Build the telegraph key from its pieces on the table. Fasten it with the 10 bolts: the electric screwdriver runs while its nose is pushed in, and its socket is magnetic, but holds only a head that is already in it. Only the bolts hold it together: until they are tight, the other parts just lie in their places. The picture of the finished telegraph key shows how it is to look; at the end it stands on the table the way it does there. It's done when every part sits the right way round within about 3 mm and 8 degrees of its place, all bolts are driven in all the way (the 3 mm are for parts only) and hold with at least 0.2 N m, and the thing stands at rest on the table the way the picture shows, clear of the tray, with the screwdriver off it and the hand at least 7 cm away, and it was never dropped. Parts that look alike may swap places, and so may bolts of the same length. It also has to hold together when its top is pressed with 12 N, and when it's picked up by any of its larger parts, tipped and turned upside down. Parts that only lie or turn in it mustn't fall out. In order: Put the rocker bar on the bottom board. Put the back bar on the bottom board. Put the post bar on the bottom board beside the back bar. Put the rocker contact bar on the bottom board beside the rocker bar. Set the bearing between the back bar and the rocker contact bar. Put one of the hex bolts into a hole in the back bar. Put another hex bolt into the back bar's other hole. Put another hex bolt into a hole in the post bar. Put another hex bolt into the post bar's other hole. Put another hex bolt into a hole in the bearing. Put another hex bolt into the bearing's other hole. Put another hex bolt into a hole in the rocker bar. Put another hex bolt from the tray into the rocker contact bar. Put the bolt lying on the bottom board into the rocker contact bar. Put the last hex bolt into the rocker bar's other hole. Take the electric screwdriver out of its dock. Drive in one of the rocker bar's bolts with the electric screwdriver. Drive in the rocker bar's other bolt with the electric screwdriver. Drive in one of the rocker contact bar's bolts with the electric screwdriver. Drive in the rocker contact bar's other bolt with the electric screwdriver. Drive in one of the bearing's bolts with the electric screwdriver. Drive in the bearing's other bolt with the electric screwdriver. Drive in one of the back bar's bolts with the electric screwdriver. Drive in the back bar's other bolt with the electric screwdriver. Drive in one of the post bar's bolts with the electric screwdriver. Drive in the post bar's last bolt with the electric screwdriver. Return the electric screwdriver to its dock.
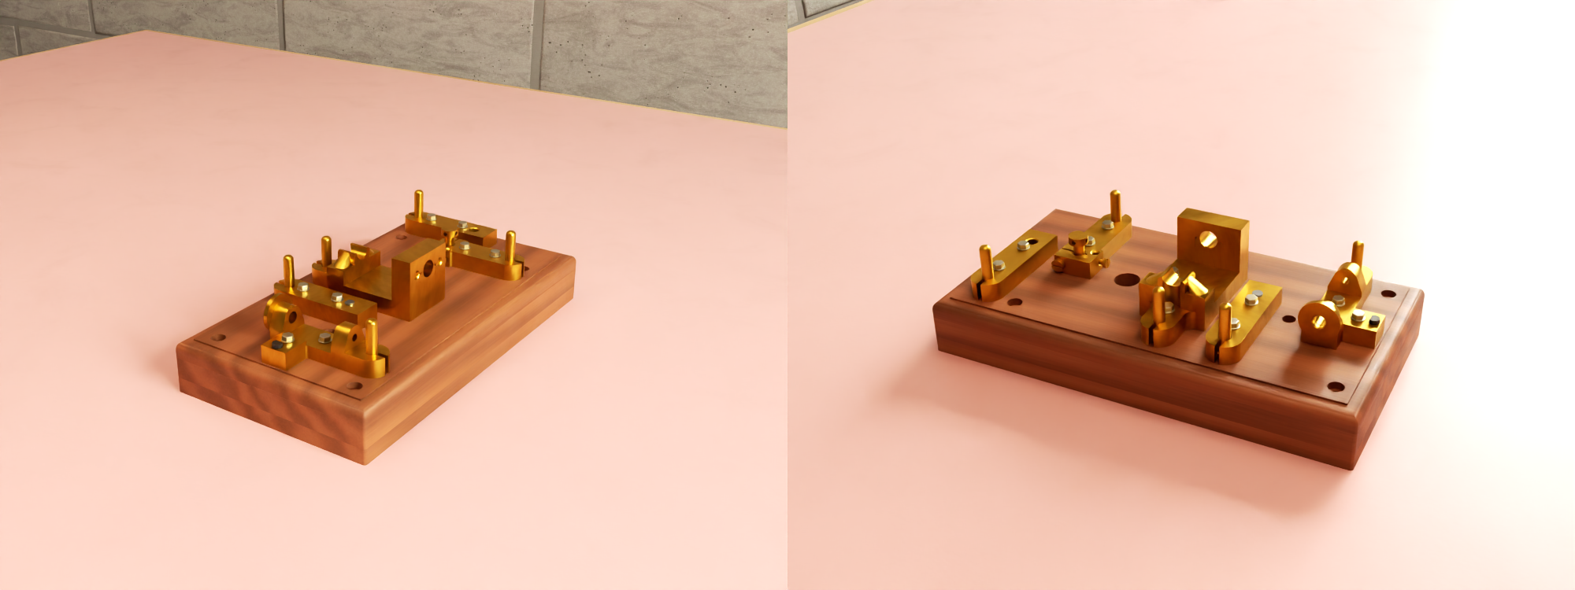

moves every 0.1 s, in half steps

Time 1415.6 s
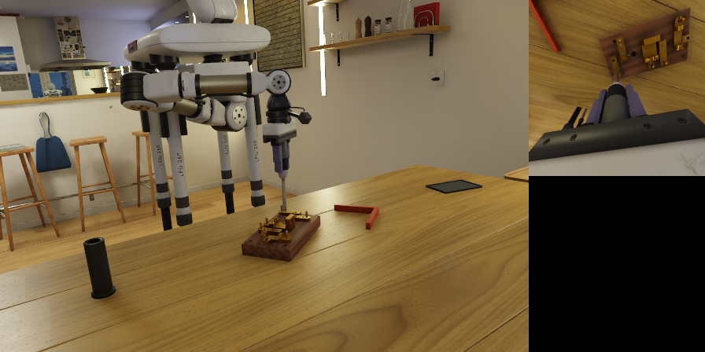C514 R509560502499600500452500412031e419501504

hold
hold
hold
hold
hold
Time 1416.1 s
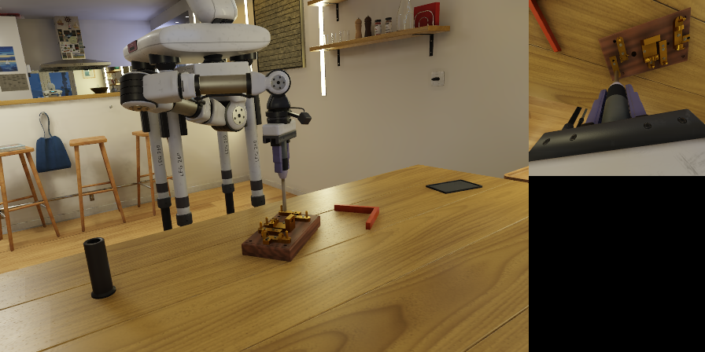C514 R509560502500600501452500412031e419501504

hold
hold
hold
R500510500
hold
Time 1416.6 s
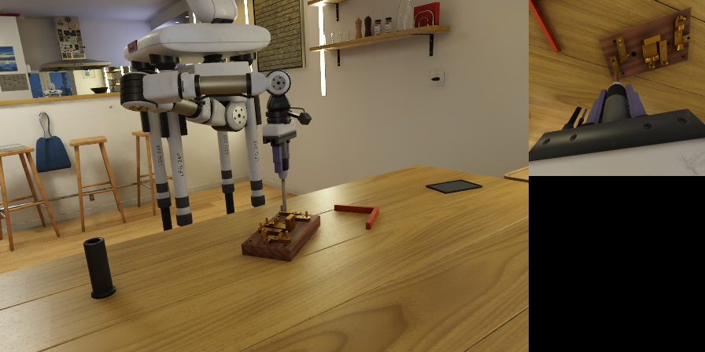C514 R509561502500600501452500412031e419501504

hold
R500510500
hold
hold
R500510500
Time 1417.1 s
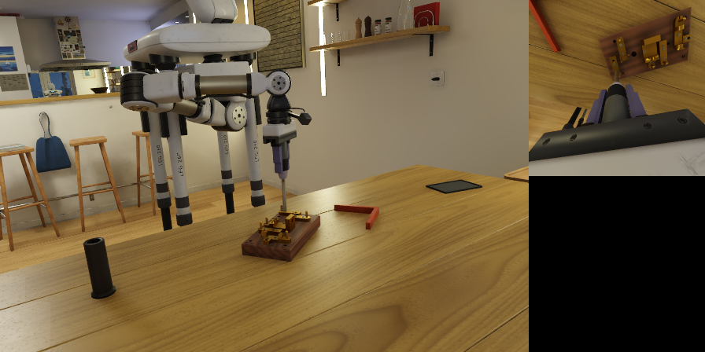C514 R509561502499600500452500412031e419501504

hold
hold
R499510499
hold
R500510500
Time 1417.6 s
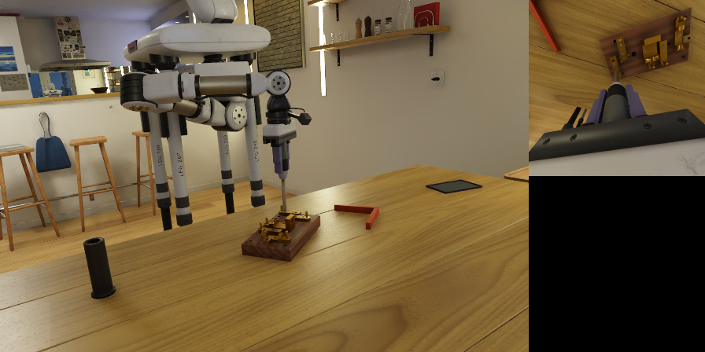C514 R509561502500600501452500412031e419501504

R500512500
hold
hold
hold
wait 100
R500510500
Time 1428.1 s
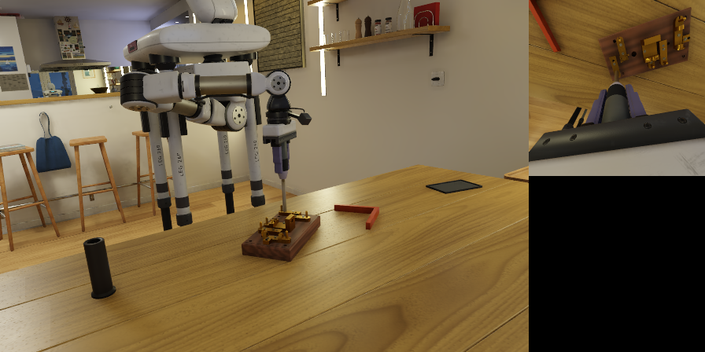C514 R509561502500600500452500412031e419501504

R500498500
R501482501
R501464501
R500446500
R488436490
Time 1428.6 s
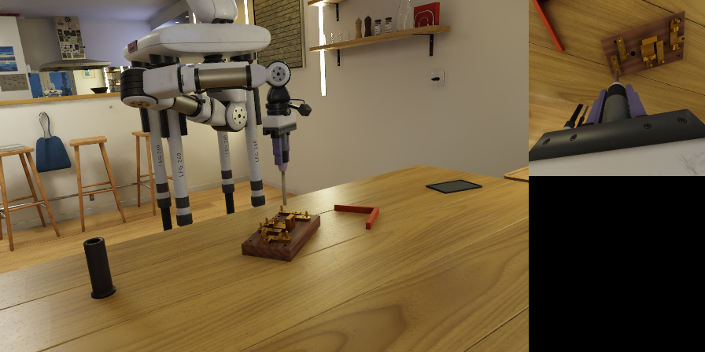C514 R509555502500600500452500412031e419498505

R473432476
R452438463
R433448451
R420462443
R418474440
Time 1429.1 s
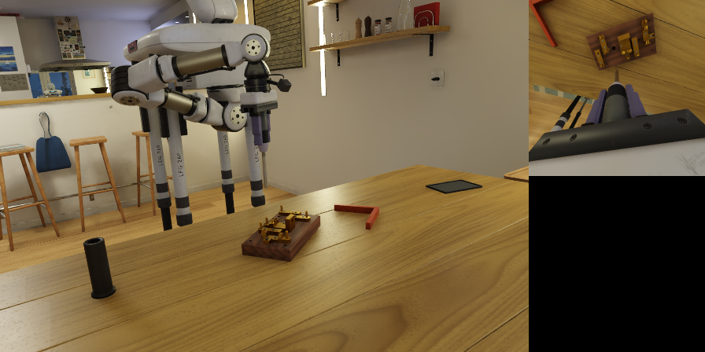C514 R495539491500600501452501412031e409497514

R416484439
R416488436e466496542
R416496433e470488541
R416500430
R416504430
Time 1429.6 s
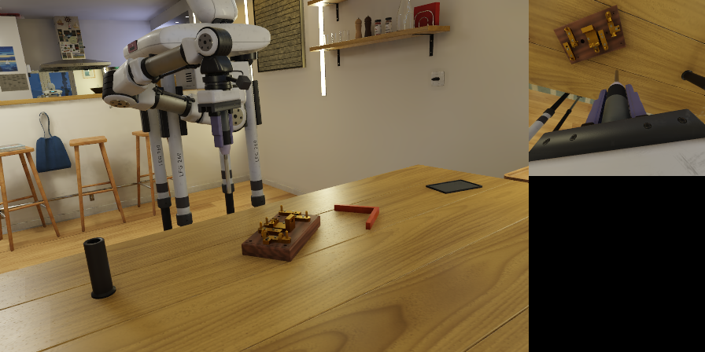C514 R472536474500600501452501412031e400499523

R418506432e487504518
R418502434e493480522
R418496437
R419496436
R421498435
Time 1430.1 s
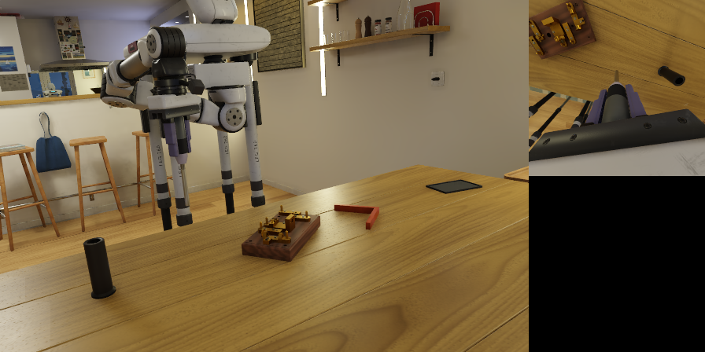C514 R449537456500600501452501412031e397499527

R419496436
R416494439
R416496441
R419502442
R423504443
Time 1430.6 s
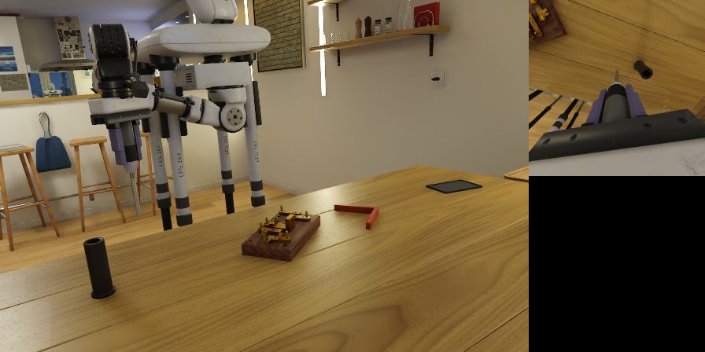C514 R429536441500600501452501412031e400500522

R427502445
R438500451
R451500458
R467500468
R481498477
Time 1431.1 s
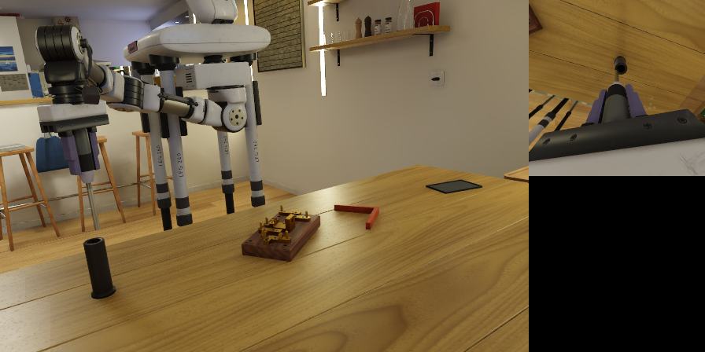C514 R412537428500600501452501412031e406502515

R492498488
R499498496
R501498499
hold
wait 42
R500500500
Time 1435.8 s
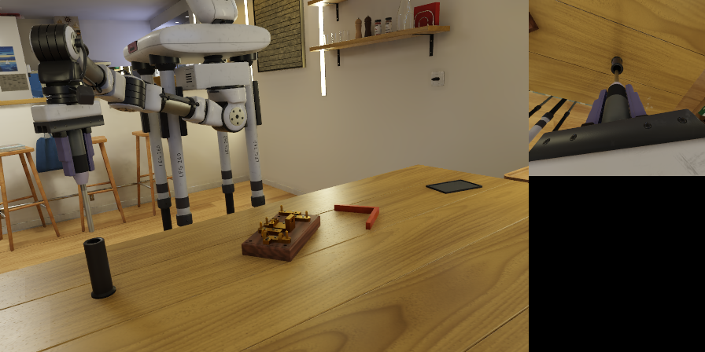C514 R410537426500600500452500412031e407501513

R500504497
R502512496
R503526497
R500538500
R499552501
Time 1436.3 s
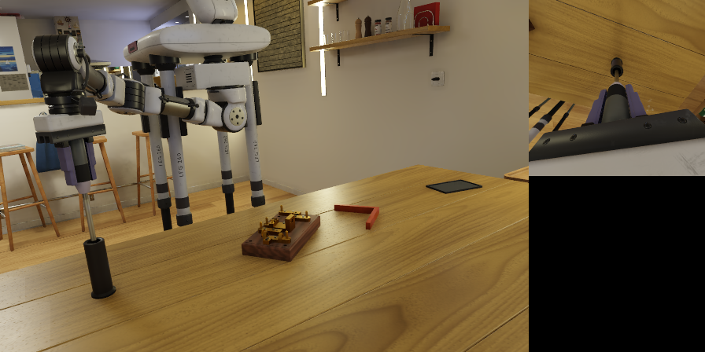C514 R410542426499600500452500412031e406504513

R500562500
R500568500
R500566500
R500560500
R500552500
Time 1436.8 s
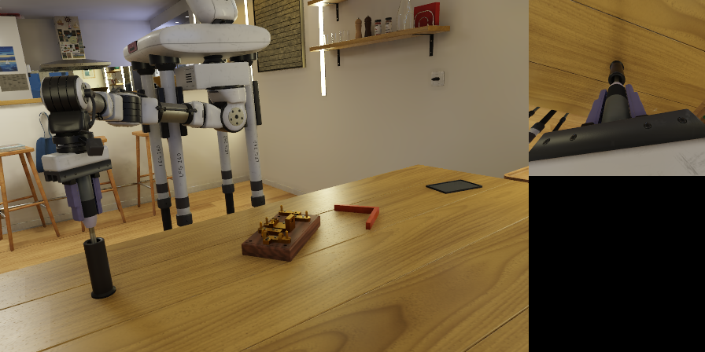C514 R410558425499600501452500412031e403513515

R500540500
R500528500
R500518500
R499512501
R499508501
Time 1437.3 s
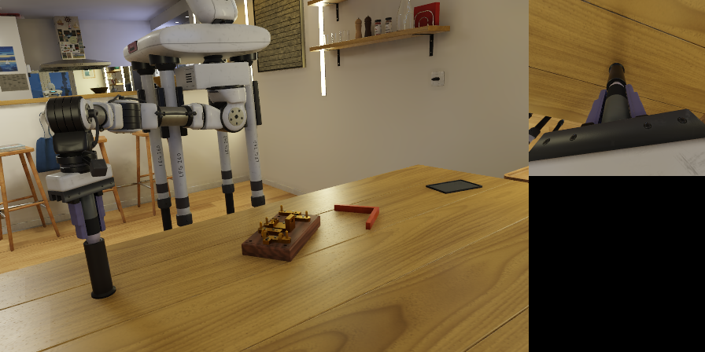C514 R410568425500600500452500412031e402517515

R500506500
R501504499
hold
R500502500
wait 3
Re501490499
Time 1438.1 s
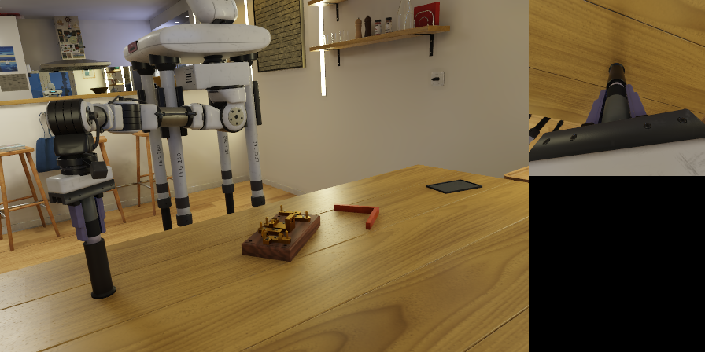C514 R410569426500600500452500412031e401517515

hold
hold
R500504500501500501515
hold
R500504500500500500500
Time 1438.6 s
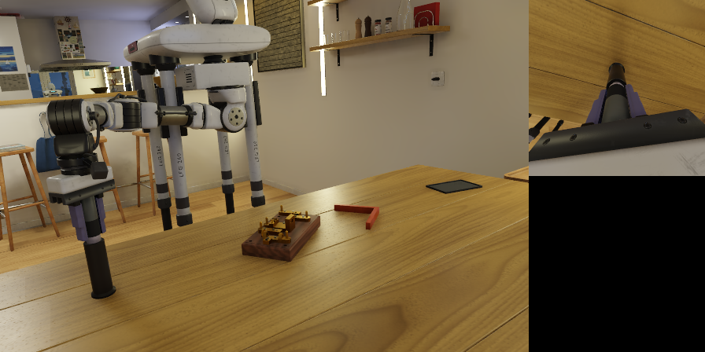C514 R410569426499600501452500412031e402516515

hold
hold
hold
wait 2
R500502500
R500494500
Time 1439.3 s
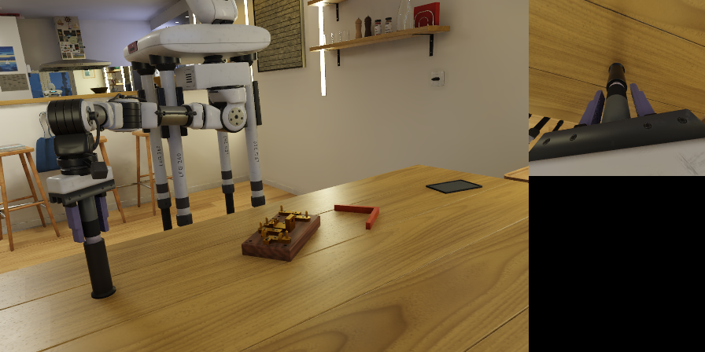C514 R410569426499600501452500412046e402516515

R501482499
R501466501
R500454503
R499440501
R500434497
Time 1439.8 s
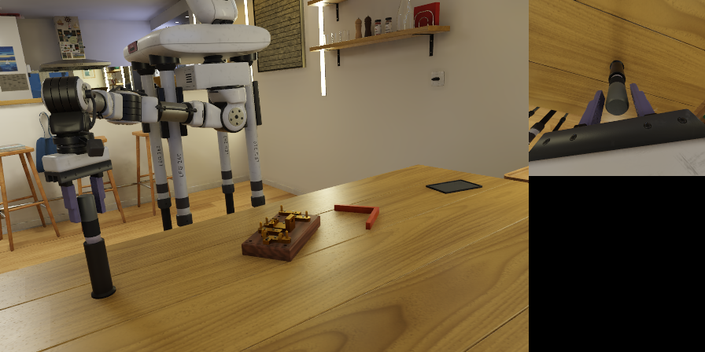C514 R410557426499600500452500412046e403511515

R500432497
R500434500
R500444500
R500458500
R500472500
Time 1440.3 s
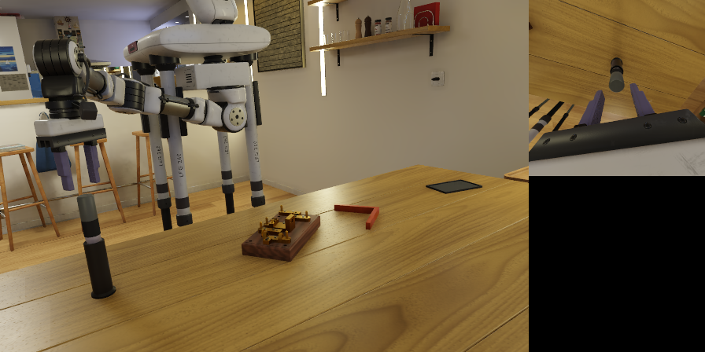C514 R410542426499600501452500412046e407503514

R500482500
R500490500
hold
hold
hold
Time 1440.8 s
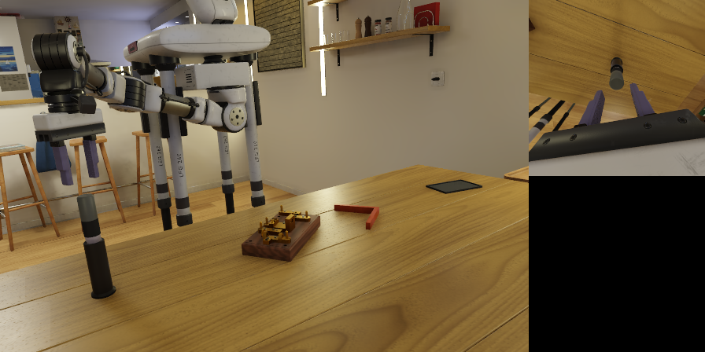C514 R410540425499600501452500412046e407502513

hold
hold
hold
hold
hold
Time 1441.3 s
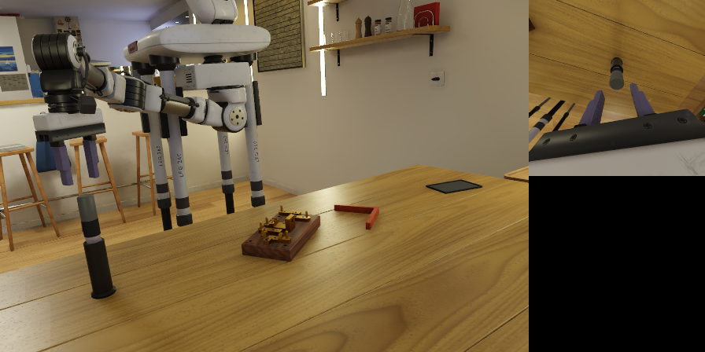C514 R410540425499600501452500412046e407502513

done
